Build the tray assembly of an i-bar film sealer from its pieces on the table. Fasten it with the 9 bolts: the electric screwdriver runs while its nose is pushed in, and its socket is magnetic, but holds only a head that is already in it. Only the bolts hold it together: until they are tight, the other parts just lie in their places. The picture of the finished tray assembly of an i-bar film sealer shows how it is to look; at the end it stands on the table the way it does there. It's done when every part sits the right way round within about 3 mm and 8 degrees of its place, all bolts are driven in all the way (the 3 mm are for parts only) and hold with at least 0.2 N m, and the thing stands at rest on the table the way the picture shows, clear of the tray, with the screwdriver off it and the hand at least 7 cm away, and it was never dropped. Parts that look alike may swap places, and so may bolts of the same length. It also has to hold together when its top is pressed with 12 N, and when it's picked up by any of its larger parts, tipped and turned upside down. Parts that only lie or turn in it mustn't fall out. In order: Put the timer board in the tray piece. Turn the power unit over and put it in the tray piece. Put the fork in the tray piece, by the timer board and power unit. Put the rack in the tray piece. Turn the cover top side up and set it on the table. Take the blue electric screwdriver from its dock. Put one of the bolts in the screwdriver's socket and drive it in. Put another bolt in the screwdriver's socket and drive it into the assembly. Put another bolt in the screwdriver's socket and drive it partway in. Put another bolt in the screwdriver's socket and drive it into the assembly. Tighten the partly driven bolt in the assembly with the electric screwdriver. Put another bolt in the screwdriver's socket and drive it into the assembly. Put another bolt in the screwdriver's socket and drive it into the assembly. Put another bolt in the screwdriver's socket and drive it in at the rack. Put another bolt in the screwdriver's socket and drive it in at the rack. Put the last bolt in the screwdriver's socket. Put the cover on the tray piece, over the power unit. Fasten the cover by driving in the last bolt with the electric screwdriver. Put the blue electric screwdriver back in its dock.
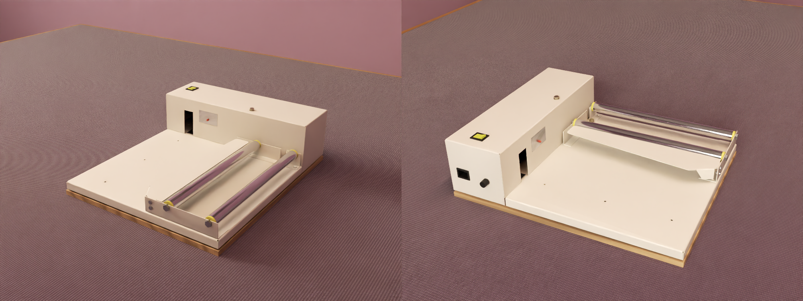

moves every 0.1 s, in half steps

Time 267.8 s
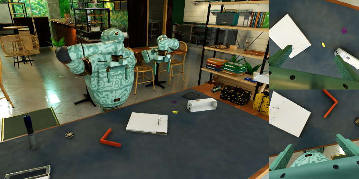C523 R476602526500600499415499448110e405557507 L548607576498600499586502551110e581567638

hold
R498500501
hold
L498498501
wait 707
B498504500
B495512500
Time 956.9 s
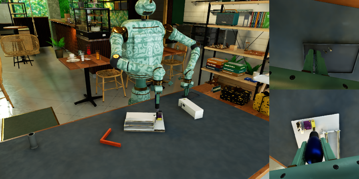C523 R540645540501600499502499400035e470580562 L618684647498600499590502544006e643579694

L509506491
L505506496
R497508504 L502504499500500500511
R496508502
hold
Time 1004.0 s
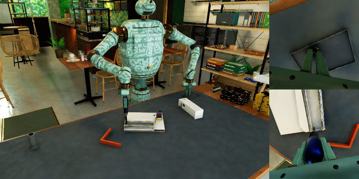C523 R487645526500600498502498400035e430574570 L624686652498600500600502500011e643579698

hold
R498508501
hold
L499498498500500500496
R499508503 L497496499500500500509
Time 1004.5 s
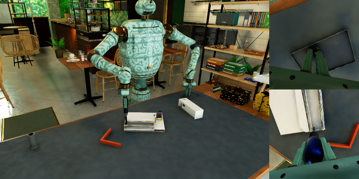C523 R486645526500600499502499400035e430574570 L624686652498600500600502500010e643579698

L497492499
L501492493
R499508503 L505492487
L506498484
R498508501 L505504487
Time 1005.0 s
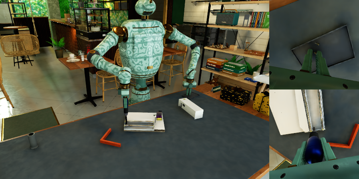C523 R487646526500600498502498400035e430575570 L625685649498600500600502500011e643579697

L502506490
R496508502 L500506496500500500515
L500504500500500500505
hold
R499508503
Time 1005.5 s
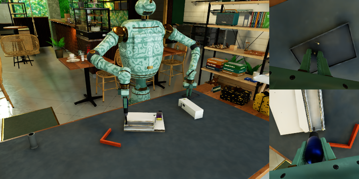C523 R486646526500600498502498400035e430575570 L625686649498600500600502500016e642580696

hold
R498510501
hold
L499496498
L499492498500500500503
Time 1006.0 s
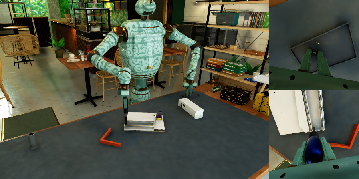C523 R486646526500600499502499400035e430575570 L625685648498600500600502500016e643580696

L498482501500508500500
L498474501500520500497
L498470501500538500500
L496470500500556500497
L496478500499574503500
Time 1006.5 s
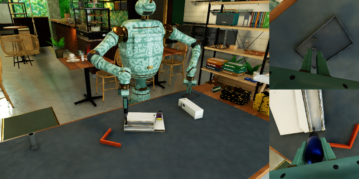C523 R486646526500600499502499400035e430575570 L624679649498600501596502474013e644576698

L494486501499588503500
L494494501499592503500
L494498501498594501500
L494502501498590501500
L495504503498586501500e504494489
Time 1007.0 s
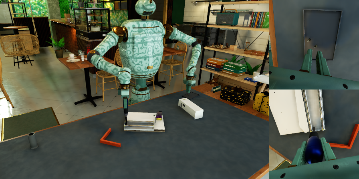C523 R486646526500600499502499400035e430575570 L623678648497600502538503408013e645574698

L496506502498570501500
L498508501498552501500
L498510501498532501500
L498510501500516500500
L498506501
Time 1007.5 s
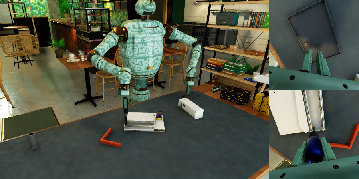C523 R486646526500600499502499400035e430575570 L623680648497600502503502400013e645574696

hold
L500500500
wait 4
R498506501
R500502500
R500498500
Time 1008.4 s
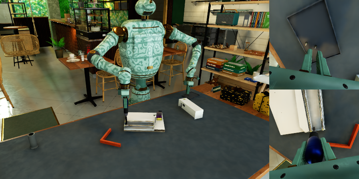C523 R487646526500600499502499400035e430575569 L623680648497600502504502400013e645574696

R500494500
R498492501
R499490503
R499488503
hold
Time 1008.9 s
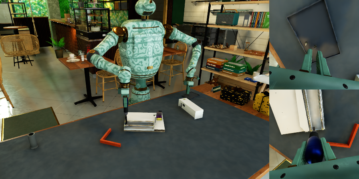C523 R486644526500600499502499400035e430574569 L623680648497600502504502400013e645574696

R500494500
R500496500
hold
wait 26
L500500500500500500497
L500504500
